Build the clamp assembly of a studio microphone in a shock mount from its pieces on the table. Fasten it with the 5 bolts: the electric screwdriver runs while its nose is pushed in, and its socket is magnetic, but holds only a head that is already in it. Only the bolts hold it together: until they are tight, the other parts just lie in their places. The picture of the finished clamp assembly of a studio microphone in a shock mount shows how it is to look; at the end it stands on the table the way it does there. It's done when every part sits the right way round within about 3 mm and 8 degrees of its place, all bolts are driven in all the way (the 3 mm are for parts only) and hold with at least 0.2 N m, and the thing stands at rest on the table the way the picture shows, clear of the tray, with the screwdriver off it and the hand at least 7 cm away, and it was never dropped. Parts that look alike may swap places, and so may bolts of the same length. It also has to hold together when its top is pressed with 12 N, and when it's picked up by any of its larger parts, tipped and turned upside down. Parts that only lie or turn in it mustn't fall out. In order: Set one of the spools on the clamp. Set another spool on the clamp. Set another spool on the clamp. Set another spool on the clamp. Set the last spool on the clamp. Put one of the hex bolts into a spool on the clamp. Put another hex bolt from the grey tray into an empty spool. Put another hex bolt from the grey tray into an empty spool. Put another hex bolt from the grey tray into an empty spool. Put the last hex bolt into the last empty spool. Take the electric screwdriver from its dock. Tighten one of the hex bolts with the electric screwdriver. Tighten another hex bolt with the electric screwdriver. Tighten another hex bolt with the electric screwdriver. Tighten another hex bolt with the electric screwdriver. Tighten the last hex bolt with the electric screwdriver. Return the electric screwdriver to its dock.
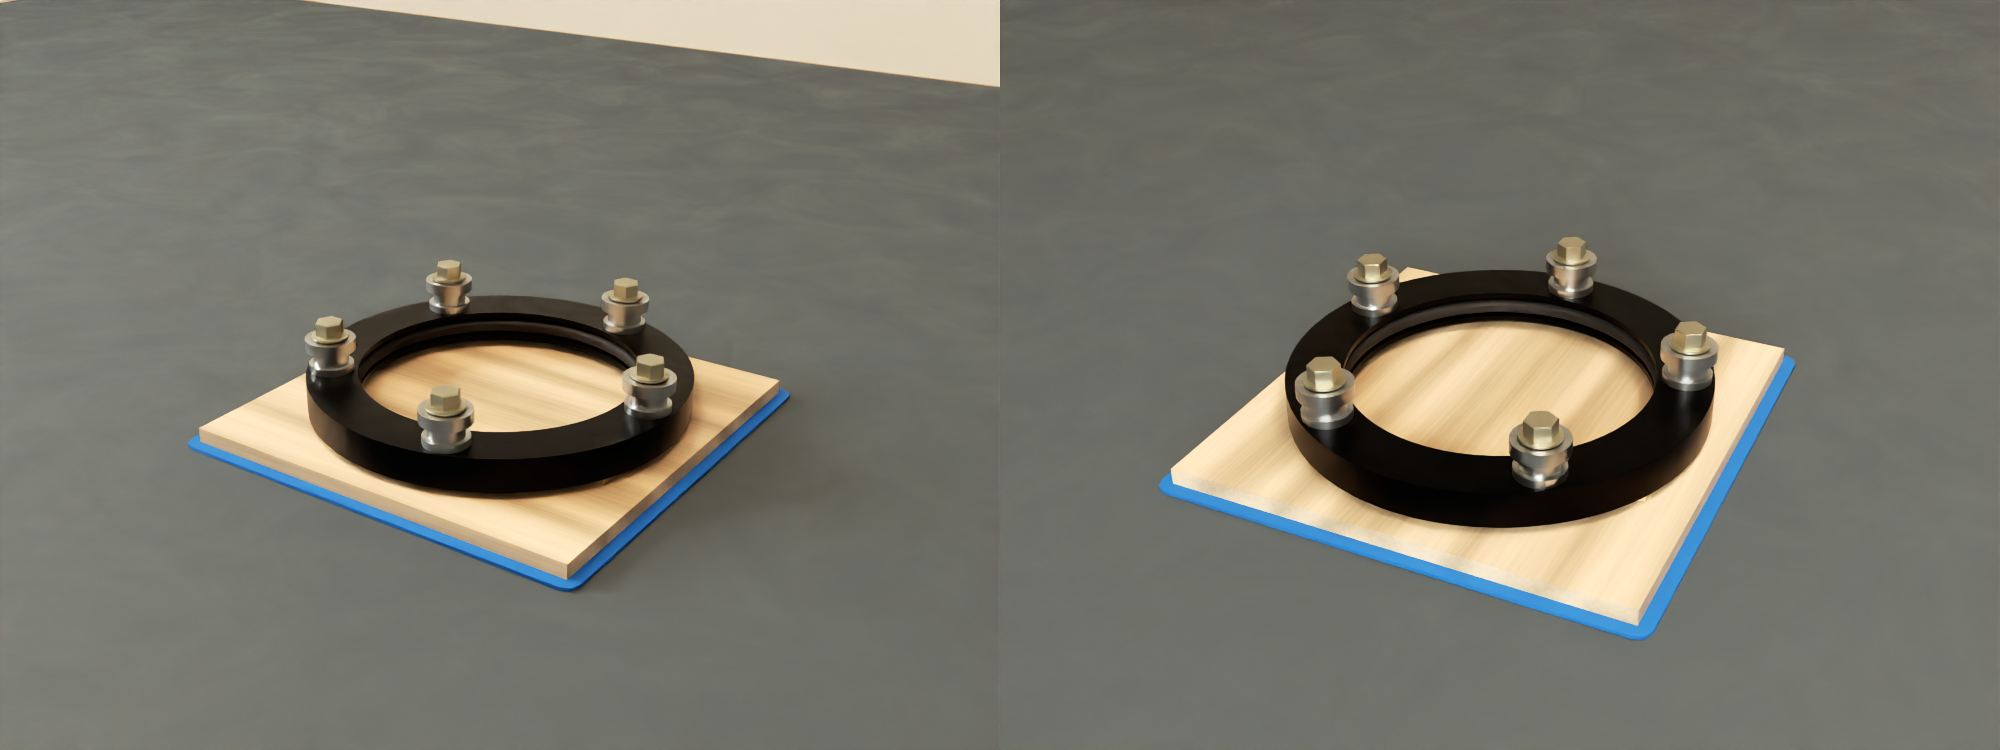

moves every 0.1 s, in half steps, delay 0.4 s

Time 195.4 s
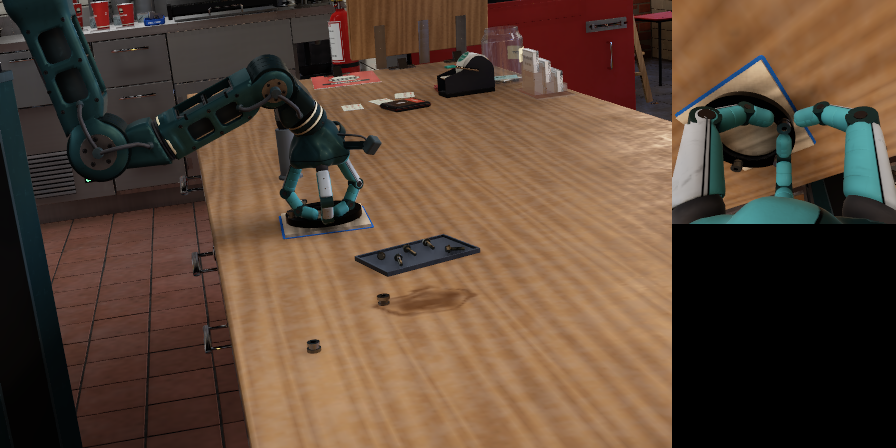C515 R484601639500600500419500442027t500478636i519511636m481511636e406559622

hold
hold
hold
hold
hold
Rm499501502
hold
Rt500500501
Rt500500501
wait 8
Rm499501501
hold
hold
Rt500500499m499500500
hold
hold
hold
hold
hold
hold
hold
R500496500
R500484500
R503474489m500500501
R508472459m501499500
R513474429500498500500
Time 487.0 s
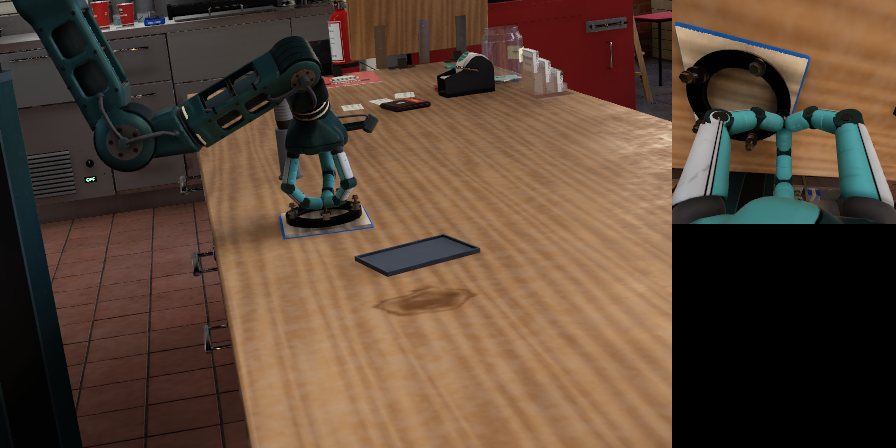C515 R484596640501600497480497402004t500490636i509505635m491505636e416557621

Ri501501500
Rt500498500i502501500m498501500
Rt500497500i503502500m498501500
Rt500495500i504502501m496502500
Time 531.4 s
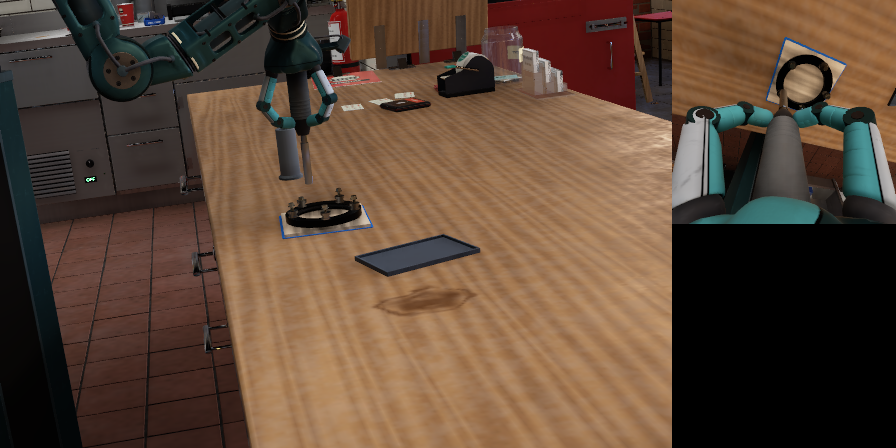C515 R480567663501600501488502401025t500477636i517510636m483510636e417532628

Ri478491483m521494486
Ri478491483m521494486
Ri478491483m521494486
Ri478491483m521494486
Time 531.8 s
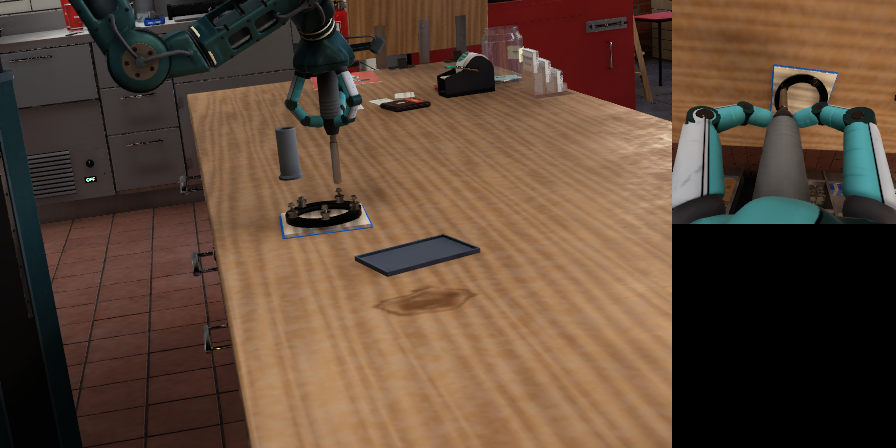C515 R490569664501600502468503405025t500477636i517510636m483510636e422530629

Ri478491483m521494486
Ri478491483m521494486
Ri478491483m521494486
Ri478491483m521494486
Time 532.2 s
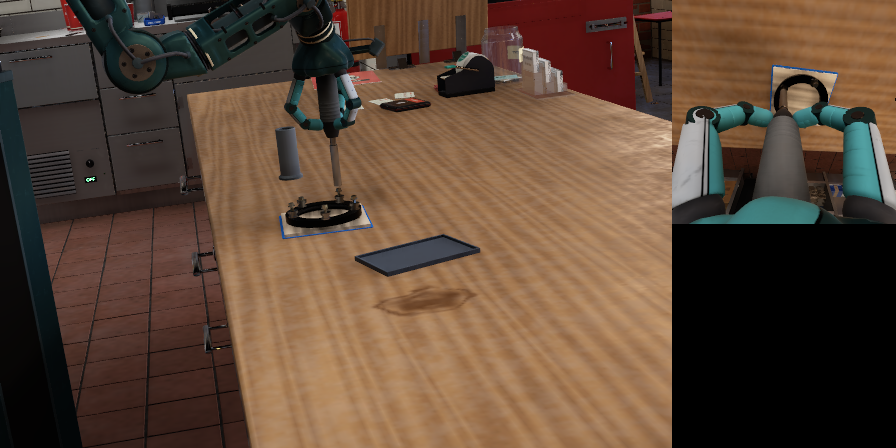C515 R489570664502600502468503405025t500477636i517510636m483510636e421530629

Ri478491483m521494486
Ri478491483m521494486
Ri478491483m521494486
Ri478491483m521494486
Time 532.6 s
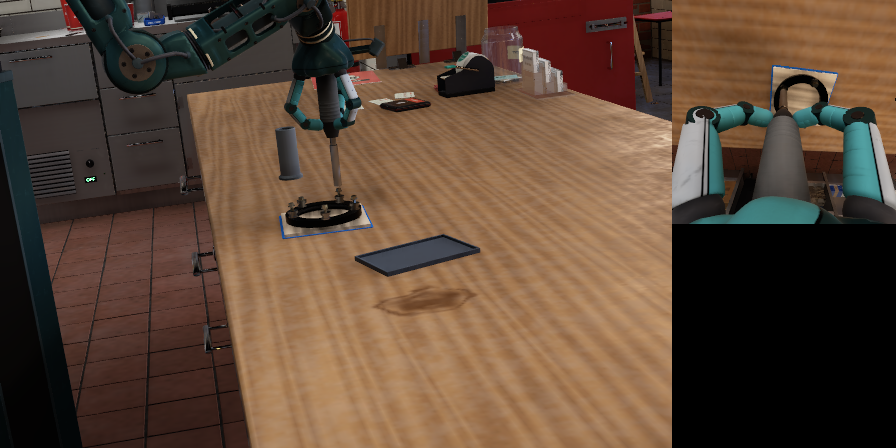C515 R489570664502600502468503405025t500477636i517510636m483510636e421530629

Ri478491483m521494486
Ri478491483m521494486
Ri478491483m521494486
Ri478491483m521494486
Ri478491483m521494486
Ri478491483m521495486
Ri478491483m521495486
Ri478491483m521495486
Ri478491483m521495486
Ri478491483m521495486
Ri478491483m521495486
Ri478491483m521495486
Ri478491483m521495486
Ri478491483m521495486
Ri478491483m521495486
Ri478491483m521495486
Ri478491483m521495486
Ri478491483m521495486
Ri478491483m521495486
Ri478491483m521495486
Ri478491483m521495486
Ri478491482m521495486
Ri478491482m521495486
Ri478491482m521495486
Ri478491482m521495486
Ri478491482m521495486
Ri478491482m521495486
Ri478491482m521495486
Ri478491482m521495486
Ri478491482m521495486
Ri478491482m521495486
Ri478491482m521495486
Ri478491482m521495486
Ri478491482m521495486
Ri478491482m521495486
Ri478491482m521495486
Ri477491482m521495486
Ri477491482m521495486
Ri477491482m521495486
Ri478491482m521495486
Ri478491482m521495486
Ri478491482m521495486
Ri477491482m521495486
Ri477491482m521495486
Ri478491482m521495486
Ri478491482m521495486
Ri478491482m521495486
R500500500i477491482m521495486
R500502502500500502500i477491482m521495486
R502504501i478491482m521495486
Ri478491482m521495486
R500500500i478491482m521495486
R500500500i477491482m521495486
Ri477491482m521495486
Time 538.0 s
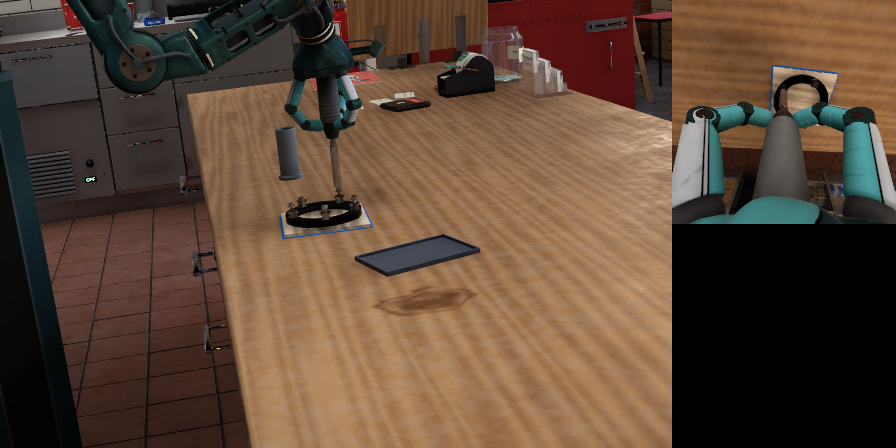C515 R489570664501600502468503405025t500477636i517510636m483510636e422530629

R500502500i478491482m521495486
Ri478491482m521495486
R498502500i478491482m521495486
R498502500i478491482m521495486
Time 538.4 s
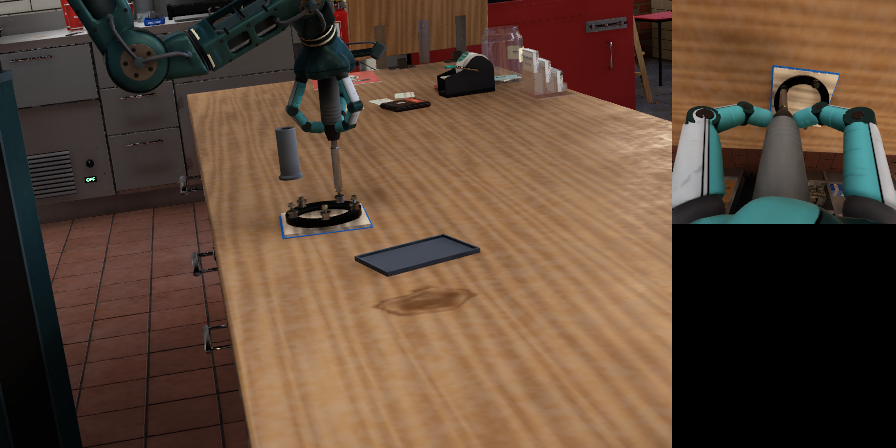C515 R490571664501600502468503405025t500477636i517510636m483510636e422530629

Ri478491482m521495486
R500498498i478491482m521495486
Ri478491482m521495486
Ri478491482m521495486
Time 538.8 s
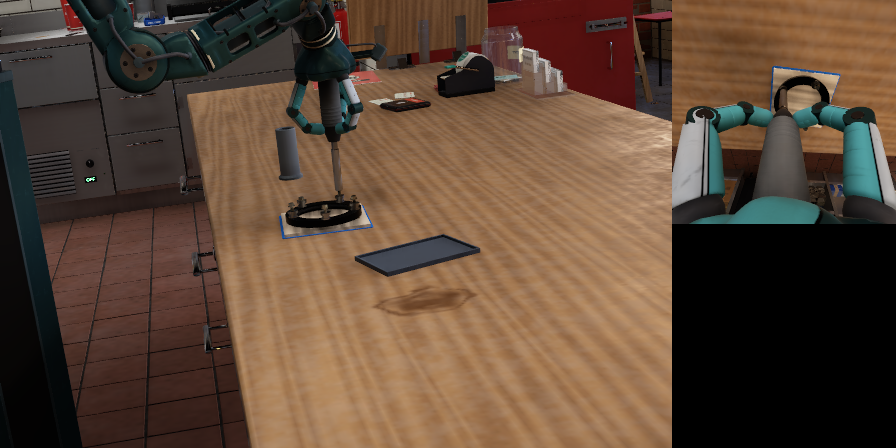C515 R490572664501600502468503405025t500477636i517510636m483510636e422530629

Ri478491482m521495486
Ri478491482m521495486
Ri478491482m521495486
Ri478491482m521495486
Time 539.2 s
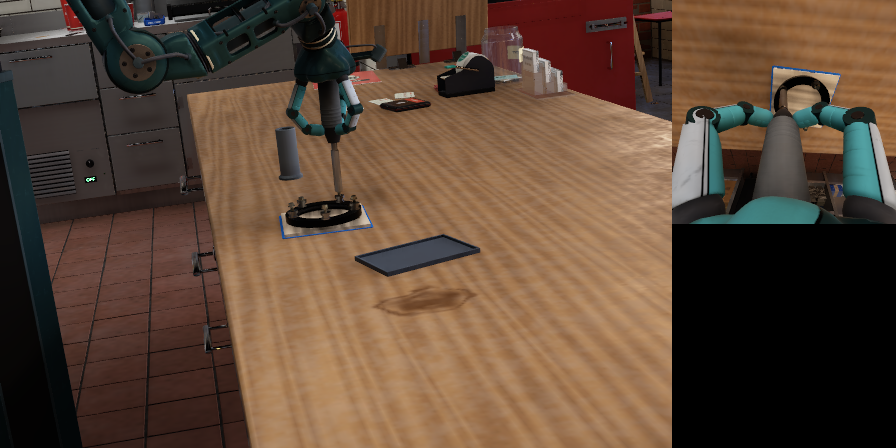C515 R490572664501600502468503405025t500477636i517510636m483510636e422530629

Ri478491482m521495486
Ri478491482m521495486
Ri478491482m521495486
Ri478491482m521495486
Ri478491482m521495486
Ri478491482m521495486
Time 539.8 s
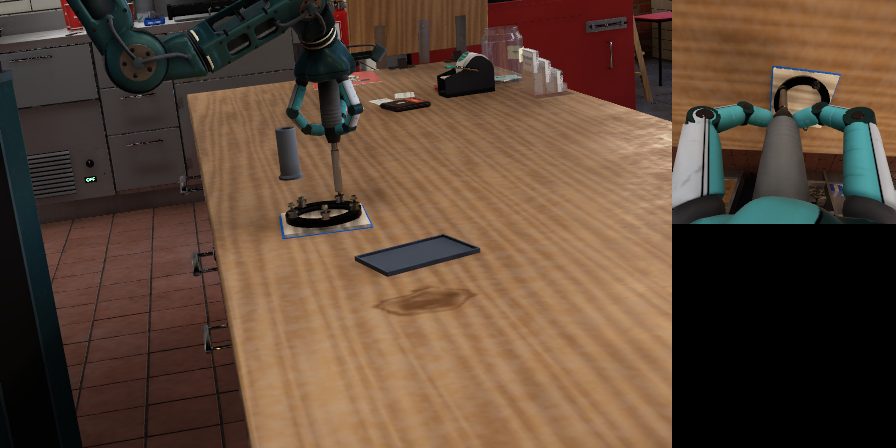C515 R490572664501600502468503405025t500477636i517510636m483510636e422530629

Ri478491482m521495486
Ri478491482m521495486
Ri478491482m521495486
Ri478491482m521495486
Ri478491482m521495486
Ri478491482m521495486
Ri478491482m521495486
Ri478491482m521495486
Ri478491482m521495486
R500496500i478491482m521495486
Ri478491482m521495486
R500498500i478491482m521495486
R498500500i478491482m521495486
R498502500i478491482m521495486
Ri478491482m521495486
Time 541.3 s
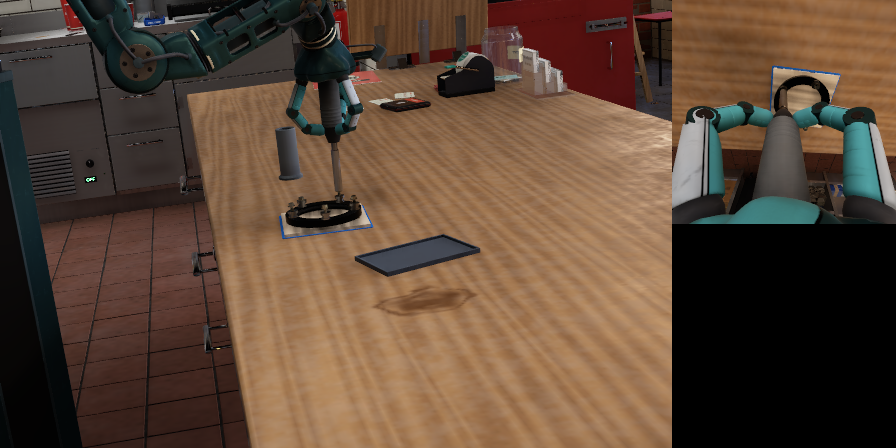C515 R490572664501600502468503405025t500477636i517510636m483510636e422530629

Ri478491482m521495486
Ri478491482m521495486
Ri478491482m521495486
Ri478491482m521495486
Ri478491482m521495486
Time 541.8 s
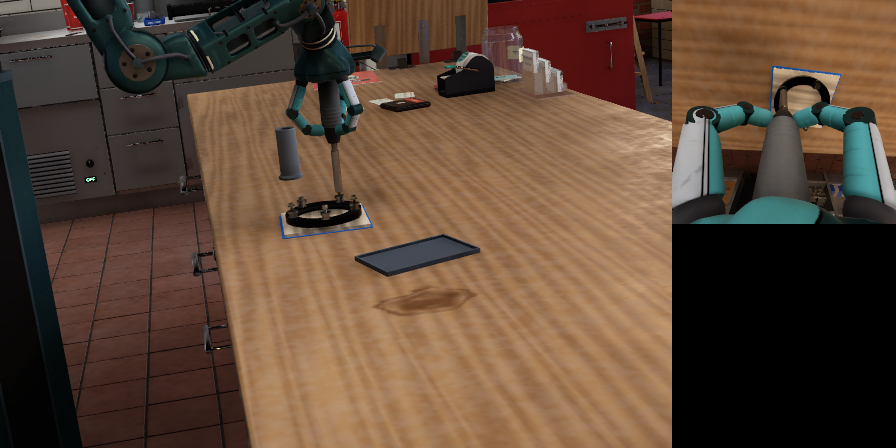C515 R490572664501600502468503405025t500477636i517510636m483510636e421530629

Ri478491482m521495486
Ri478491482m521495486
Ri478491482m521495486
R500500500i478491482m521495486
R498502500498500500500i478491482m521495486
R499504502i478491482m521496486
R499506502498500499500i478491482m521496486
R498508500i478491483m521496486
R500510500i478491482m521496486
R500510500i478491482m521496486
R500510500i478491482m521496486
R500510500i478491483m521496486
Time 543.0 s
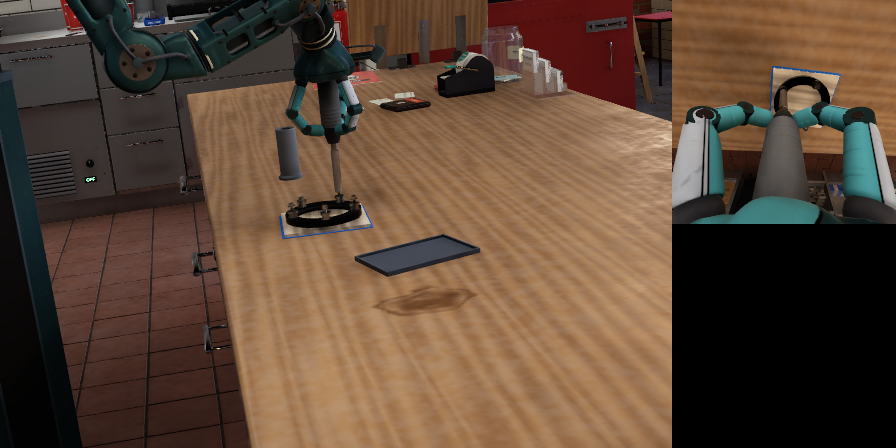C515 R489572664502600501468501405025t500477635i517510636m483510635e421530629

R500510500i478491483m521496486
Ri478491483m521496486
R500510500i478491483m521496487
Ri478491483m521496487
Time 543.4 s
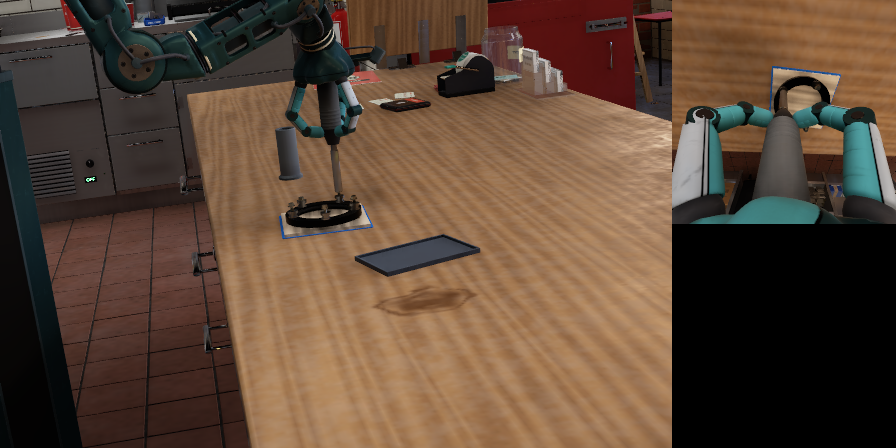C515 R489573665502600501468501405025t500478635i517510636m483510635e421530629

Ri478491483m521496487
Ri478491483m521496487
R500510500i478491483m521496487
Ri478491483m521496487
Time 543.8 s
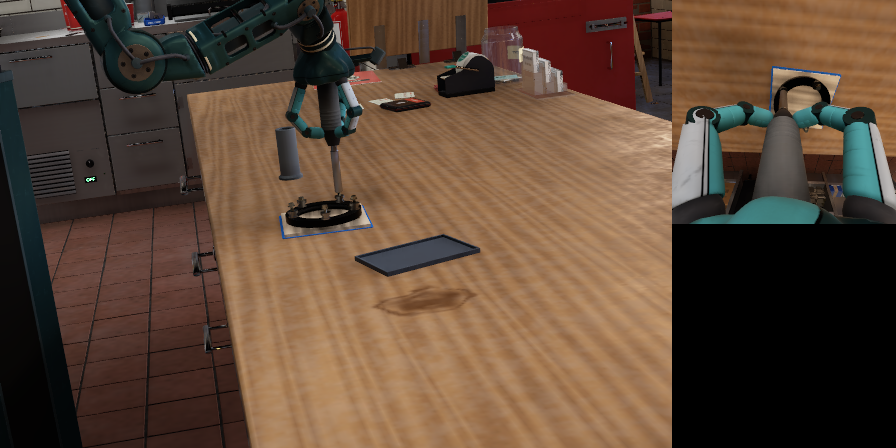C515 R489573665502600501468501405025t500478635i517510636m483510635e421530629

Ri478491483m521496487
R500510500i478491483m521496487
Ri478491483m521496487
Ri478491483m521496487
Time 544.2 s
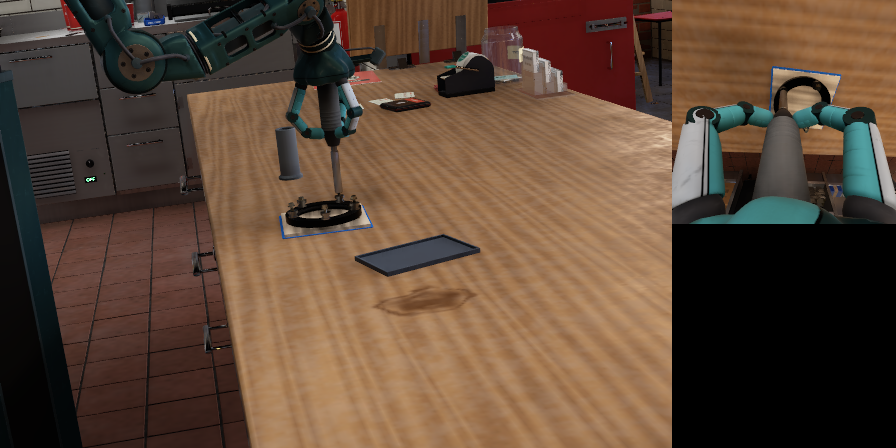C515 R489573665502600501468501405025t500478635i517510636m483510635e421530629

Ri478491483m521496487
Ri478491483m521496487
R500510500i478491483m521496487
Ri478491483m521496487
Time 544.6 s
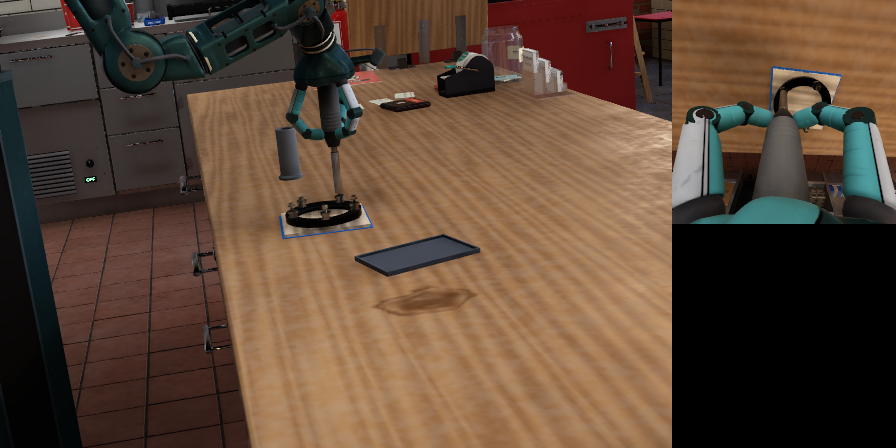C515 R489574665502600501468501405025t500478635i517510636m483510635e421530629

Ri478491483m521496487
R500510500i478491483m521496487
Ri478491483m521496487
Ri478491483m521496487
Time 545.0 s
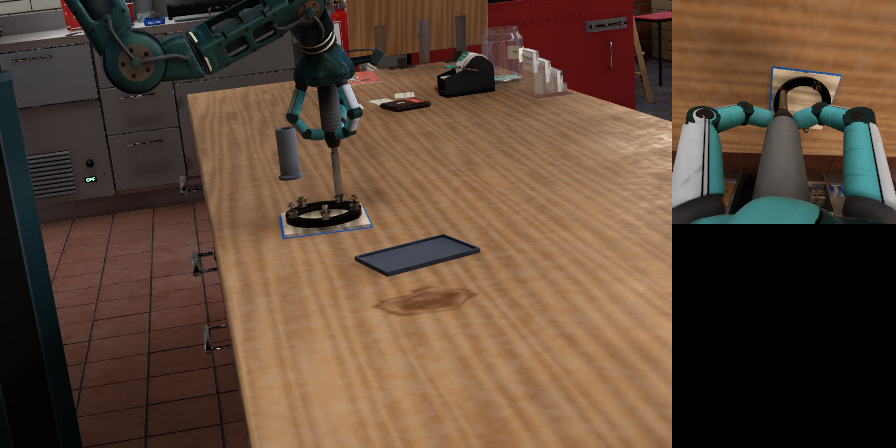C515 R489574665502600501468501405025t500478635i517510636m483510635e421530629

R500510500i478491483m521496487
Ri478491483m521496487
Ri478491483m521496487
Ri478491483m521496487
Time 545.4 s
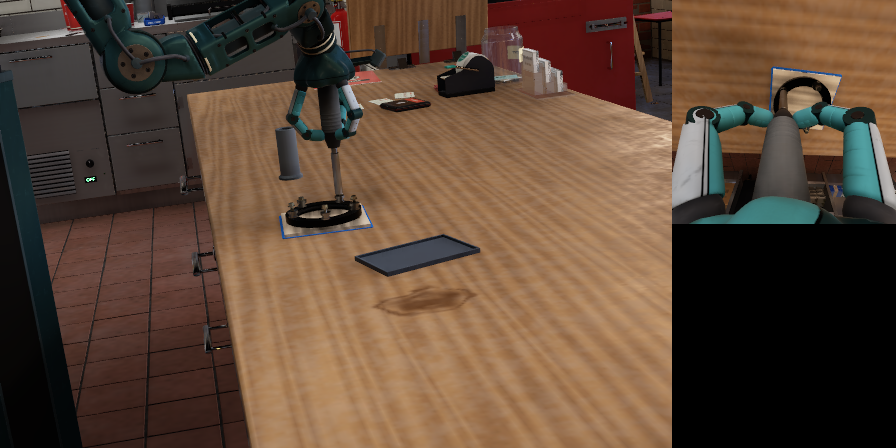C515 R489574665502600501468501405025t500478635i517510636m483510635e421530629

Ri478491483m521496487
Ri478491483m521496487
Ri478491483m521496487
Ri478491483m521496487
